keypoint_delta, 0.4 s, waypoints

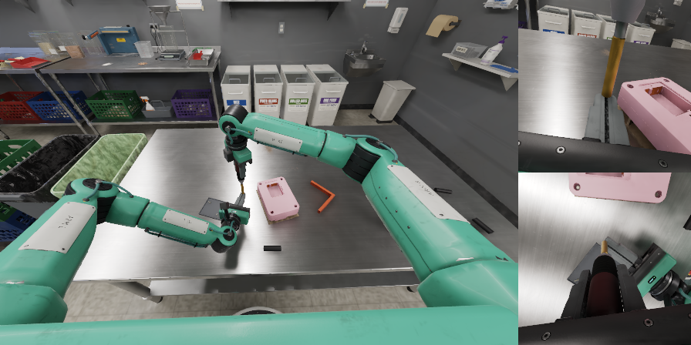R -70 466 459, 0 100 1, 53 0 -85, 30. L -70 608 451, 23 15 96, 97 0 -23, 2. Base. Camera 707, 0 72 70, 100 0 0

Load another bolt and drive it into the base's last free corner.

R500500500510501481489501515 L500499500512501498488501503 B500500500
